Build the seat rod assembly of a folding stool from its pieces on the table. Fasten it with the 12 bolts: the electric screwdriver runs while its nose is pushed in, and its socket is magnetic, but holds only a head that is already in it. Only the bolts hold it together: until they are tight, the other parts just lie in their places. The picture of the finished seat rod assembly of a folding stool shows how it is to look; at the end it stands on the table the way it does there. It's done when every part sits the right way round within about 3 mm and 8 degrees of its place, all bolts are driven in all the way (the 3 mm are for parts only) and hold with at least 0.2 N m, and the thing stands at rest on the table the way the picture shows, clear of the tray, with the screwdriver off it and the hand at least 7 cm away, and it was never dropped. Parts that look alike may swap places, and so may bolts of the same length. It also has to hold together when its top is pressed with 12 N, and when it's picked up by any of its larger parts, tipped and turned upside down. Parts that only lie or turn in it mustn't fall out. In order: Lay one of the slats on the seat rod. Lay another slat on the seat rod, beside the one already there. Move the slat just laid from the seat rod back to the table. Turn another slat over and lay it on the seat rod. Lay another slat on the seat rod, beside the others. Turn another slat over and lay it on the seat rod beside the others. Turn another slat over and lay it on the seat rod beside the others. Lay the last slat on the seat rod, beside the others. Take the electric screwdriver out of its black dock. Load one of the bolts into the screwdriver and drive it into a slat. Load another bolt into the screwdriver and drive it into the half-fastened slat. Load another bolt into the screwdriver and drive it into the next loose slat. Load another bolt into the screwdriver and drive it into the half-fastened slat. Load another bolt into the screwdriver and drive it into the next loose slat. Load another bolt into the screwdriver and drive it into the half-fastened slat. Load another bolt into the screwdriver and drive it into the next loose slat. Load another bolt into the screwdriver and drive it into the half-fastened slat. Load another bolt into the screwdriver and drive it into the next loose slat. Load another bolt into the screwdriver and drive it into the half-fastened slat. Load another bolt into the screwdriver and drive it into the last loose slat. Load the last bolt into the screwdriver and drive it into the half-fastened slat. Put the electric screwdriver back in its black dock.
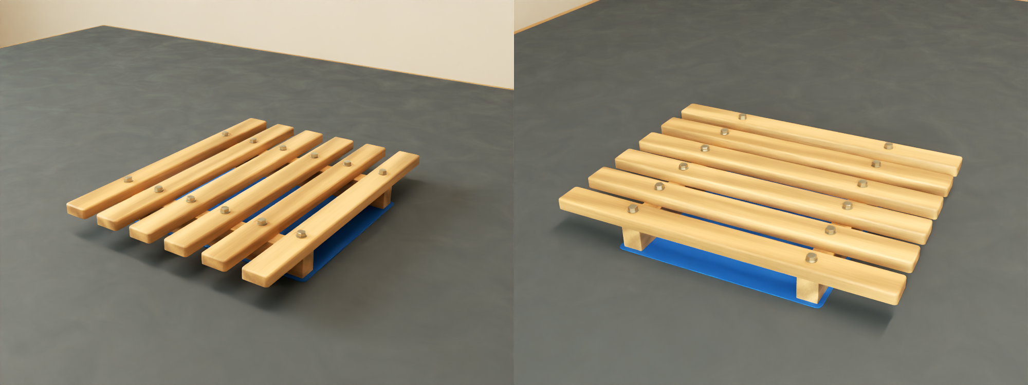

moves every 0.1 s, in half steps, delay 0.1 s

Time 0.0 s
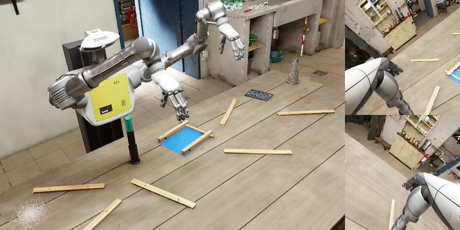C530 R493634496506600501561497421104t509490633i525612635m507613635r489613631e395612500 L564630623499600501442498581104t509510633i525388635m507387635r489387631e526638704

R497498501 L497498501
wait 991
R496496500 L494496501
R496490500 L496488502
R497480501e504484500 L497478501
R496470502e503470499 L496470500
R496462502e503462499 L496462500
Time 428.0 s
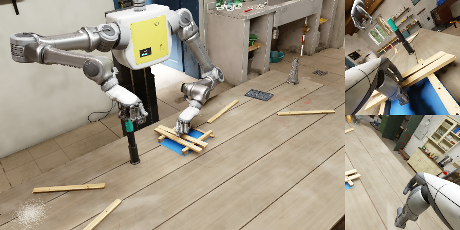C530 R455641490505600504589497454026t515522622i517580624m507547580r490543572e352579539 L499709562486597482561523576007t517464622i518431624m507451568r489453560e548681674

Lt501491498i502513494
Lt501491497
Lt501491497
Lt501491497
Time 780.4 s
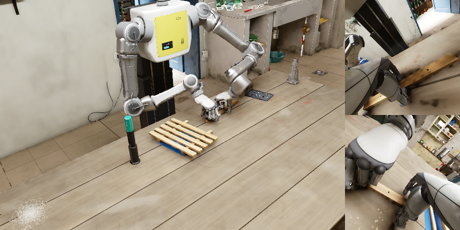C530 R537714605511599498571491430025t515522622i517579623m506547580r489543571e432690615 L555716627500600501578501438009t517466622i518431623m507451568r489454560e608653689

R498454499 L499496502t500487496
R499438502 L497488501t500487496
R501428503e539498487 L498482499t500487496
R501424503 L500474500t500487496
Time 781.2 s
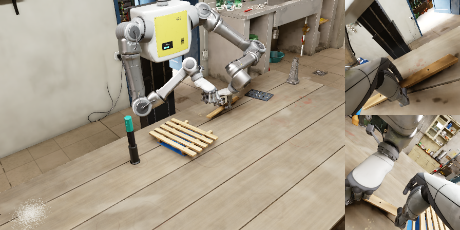C530 R537689605511599498571491430024t515522622i517579623m506547580r489543571e445690613 L555709627500600501578500438009t517466622i518431623m507451568r489454560e610650688

R471458453501496503500t500504500i501495499m500500498r500500499e498488458 L479468477500476504500t500487496
R460458434502494501500t500508499i501492498m500500496r500500497 L471478467500468504500t500487496
R454460423502494501500t500501500i500501500m500500501r500500501 L466490464500464504500t500487496
R451462421499494502500m500500502 L466496464500462504500t500487496
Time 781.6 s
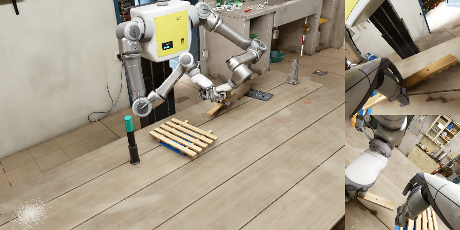C530 R532680596510599499573492432019t516526622i518574623m506547578r489543570e445688606 L552702623498600500587502450009t517466622i518431623m507451568r489454560e610649688

R453462422499492502500t499496501i499505501r500500502 L468498465500462504500t500487496
R453464425499492502500e462476445 L468498465498462506500t500487496
R452464424500494500500 L468498465497462505500t500487496
R453464422502494501500 L465498466498464503500t500487496
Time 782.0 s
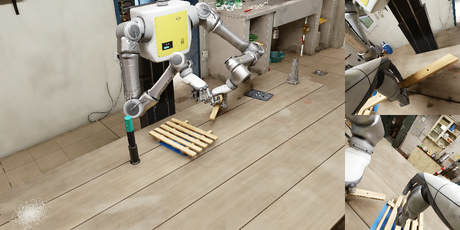C530 R522673579509600500577493436022t515524622i517578623m506547580r489543571e437683595 L546701614494600499597505476009t517466622i518431623m507451568r489454560e607654688

R454464423501494503500 L465496466500464504500t500487496
R454464423499494502500 L466494464498462506500t500487496
R455464421499494502500 L465496466497462505500t500487496
R456462424500494500500 L465496466497462505500t500487496
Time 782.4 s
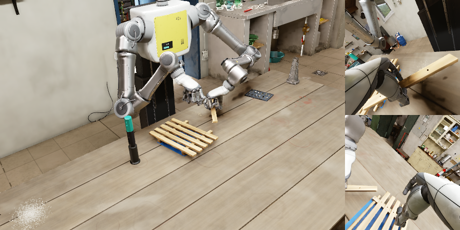C530 R513666564508600501579494440023t515524622i517578623m506547580r489543571e429678585 L540701607492600498600508500009t517466622i518431623m507451568r489454560e603659688

R455462426500492500500e445450445 L465498466497462505500t500487496
R455464426499492502500e435440442 L466498464498462503500t500487496
R456464424499494502500 L465496466498462503500t500487496
R457462422500494500500 L465496466497462505500t500487496
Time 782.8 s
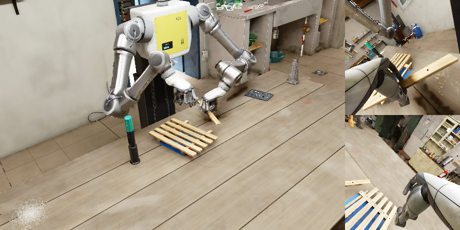C530 R503658545507600502583496445023t515524622i517578623m506547580r489543571e418667574 L532700598489599495594512532009t517466622i518431623m507451568r489454560e596666689

R456462424500494500500 L465496466497462505500t499487496
R453464425500494500500 L465496466498464503500t499487496
R452464424500494500500 L466498468498464503500t499487496
R455464426499494502500 L466504471496464502500t499487496
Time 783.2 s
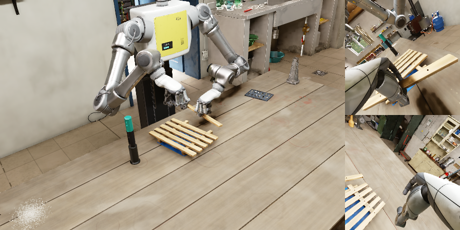C530 R493650528506600503586496449023t515524622i517578623m506547580r489543571e410658567 L526700590488599491581515556009t517467622i518431623m507451568r489454560e586674688

R460464434499494502500e493462474 L470512473496468502500t499487496
R470470450499496502500 L480524483499478502500t499487496
R481478466499498502500 L491532496t499487496
R489488484500498500500 L497524501t499487496
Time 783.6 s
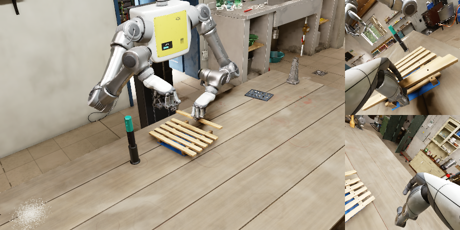C530 R484643513505600504588497453023t515524622i517578623m506547580r489543571e408650562 L520703584487598488567517573009t517467622i518431623m507451568r489454560e573681688

L501510503t499487496
Lt499487496
L501498503498500499500t499487496
R501496503 Lt499487496
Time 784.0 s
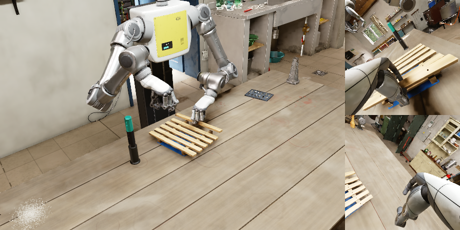C530 R483642511505600504589497454023t515524622i517578623m506547580r489543571e407649561 L520706584488598488566517573009t517467622i518431623m507451568r489454560e571682689

Lt499487496
Lt499487496
Lt499487496
Lt499487496
Lt499487496
Lt499487496
Lt499487496
Lt499487496
Lt499487496
Lt499487496
Lt499487496
Lt499487496
Lt499487496
Lt499487496
Lt499487496
Lt499487496
Lt499487496
Lt499487496
Lt499487496
Lt499487496
Lt499487496
Lt499487496
Lt499487496
Lt499487496
Lt499487496
Lt499487496
Lt499487496
Lt498487496
Lt498487496
Lt498487496
Lt498487496
Lt498487496
Lt498487496
Lt498487496
Lt498487496
Lt498487496
Lt498487496
Lt498487496
Lt498487496
Lt498487496
Lt498487496
Lt498487496
Lt498487496
Lt498487496
Lt498487496
Lt498487496
Lt498487496
Lt498487496
Lt498487496
Lt498487496
Lt498487496
Lt498487496
Lt498487496
Lt498487496i503514494
Lt498487496
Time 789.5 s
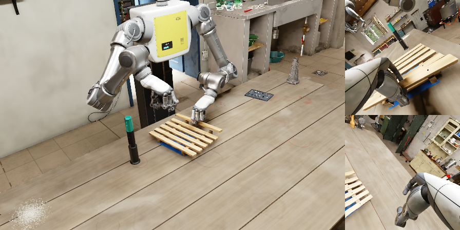C530 R483642511505600504589497454023t515524622i517578623m506547580r489543571e407649561 L520706583488598487566517573009t517467622i518431623m507451568r489454560e571682690

Lt498487496
Lt498487496
Lt498487496
Lt498487496
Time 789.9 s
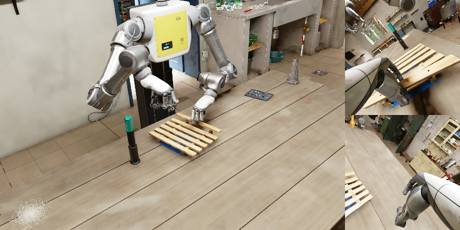C530 R483642511505600504589497454023t515524622i517578623m506547580r489543571e407649561 L520706583488598487566517573009t517467622i519432624m507451568r489454560e571682690

Lt498487496
Lt498487496
Lt498487496
Lt498487496
Lt498487496
Lt498487496
Lt498487496
Lt498487496
Lt498487495
Lt498487495
Lt498487496i501513494
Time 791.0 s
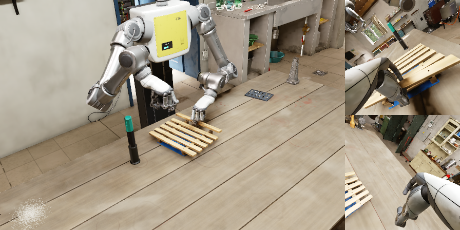C530 R483642511505600504589497454023t515524622i517578623m506547580r489543571e407649561 L520706583488598487566517573009t517467622i519432624m507451568r489454560e571682690

Lt498487496
Lt498487496
Lt498487496
Lt498487496
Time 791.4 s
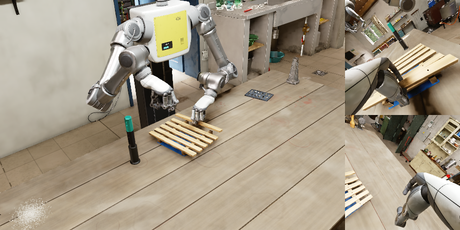C530 R483642511505600504589497454023t515524622i517578623m506547580r489543571e407649561 L520706583488598487566517573009t517467622i518432623m507451568r489454560e571682690

Lt498487496
Lt498487496
Lt498487496
Lt498487496
Lt498487496
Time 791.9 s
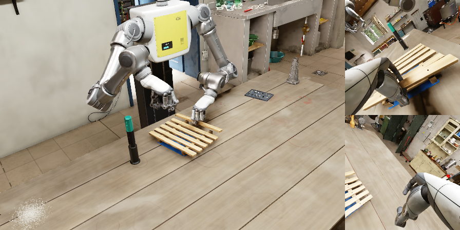C530 R483642511505600504589497454023t515524622i517578623m506547580r489543571e407649561 L520706583488598487566517573009t517467622i518432623m507451568r489454560e571682690

Lt498487496
Lt498487496
Lt498487496
Lt498487496
Lt498487496
Lt498487496
Lt498487496
Lt498486496
Lt498486496
Lt498486495
L501502503500498504500t498486495
L502508504497498508500t498486495
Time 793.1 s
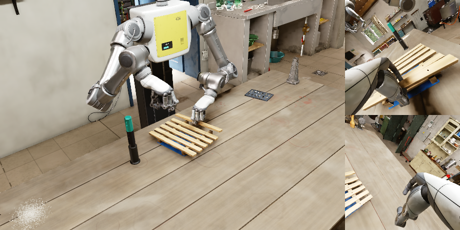C530 R483642511505600504589497454023t515524622i517578623m506547580r489543571e407649561 L520706583488598487566517573009t517467622i518432623m507451568r489454560e571682690

L503512502496498509500t498487496
L502514504498500511500t498487496
L501512503498500506500t498487496
L501506503t498487496
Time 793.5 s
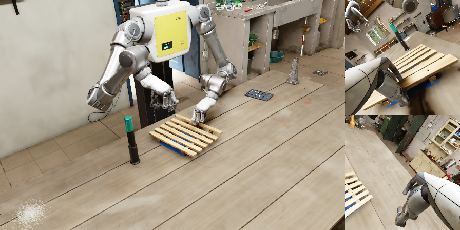C530 R483642511505600504589497454023t515524622i517578623m506547580r489543571e407649561 L520709584482597486564523573009t517467622i518432623m507451568r489454560e571683693

L499502502t498487496
Lt498486496
L501500503t498486496
Lt498486495
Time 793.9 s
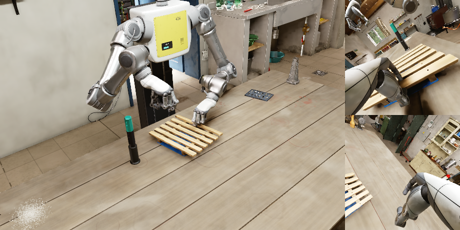C530 R483642511505600504589497454023t515524622i517578623m506547580r489543571e407649561 L520710583481597485564524573009t517467622i518432623m507451568r489454560e571683693

Lt498486495
Lt498486495
Lt498487496
Lt498487496
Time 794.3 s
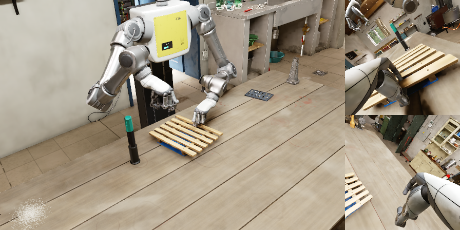C530 R483642511505600504589497454023t515524622i517578623m506547580r489543571e407649561 L520710584481597485564524573009t517467622i518432623m507451568r489454560e571683693

Lt498487496
Lt498487496
Lt498487496
Lt498487496
Lt498486496
Lt497486496
Lt497486495
Lt497486495
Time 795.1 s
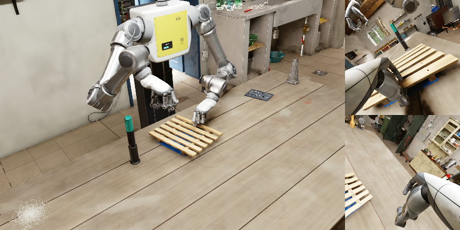C530 R483642511505600504589497454023t515524622i517578623m506547580r489543571e407649561 L520710584481597485564524573009t517467622i518432623m507451568r489454560e571683693

Lt497486495
Lt497487496
Lt497487496
Lt497487496
Lt497486496
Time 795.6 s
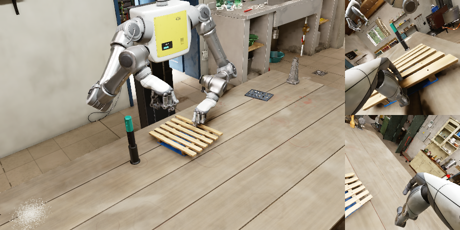C530 R483642511505600504589497454023t515524622i517578623m506547580r489543571e407649561 L520710584481597485564524573009t517467622i518432623m507451568r489454560e571683693

Lt497486495
Lt497486495
Lt497486495
Lt497487496
Lt497487496
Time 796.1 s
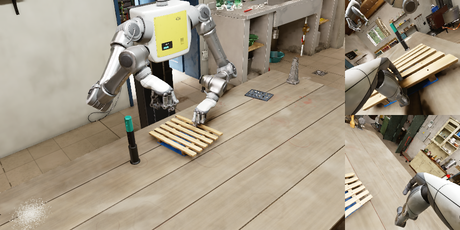C530 R483642511505600504589497454023t515524622i517578623m506547580r489543571e407649561 L520710584481597485564524573009t517467622i518432623m507451568r489454560e571683693

Lt497487496
Lt497487496
Lt497486496
Lt497486496
Lt497486495
Lt497486495
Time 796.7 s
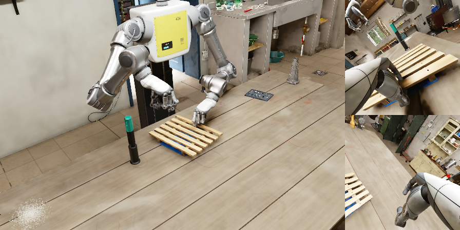C530 R483642511505600504589497454023t515524622i517578623m506547580r489543571e407649561 L520710584481597485564524573009t517467622i518432623m507451568r489454560e571683693

Lt497486495
Lt497487496
Lt497487496
Lt497487496
Lt497486495
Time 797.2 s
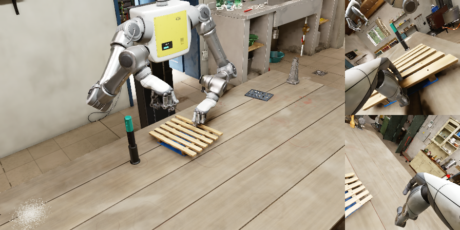C530 R483642511505600504589497454023t515524622i517578623m506547580r489543571e407649561 L520710584481597485564524573009t517467622i518432623m507451568r489454560e571683693

Lt497486495
Lt497487496
Lt497487496i503514494
Lt497487496
Lt497486496
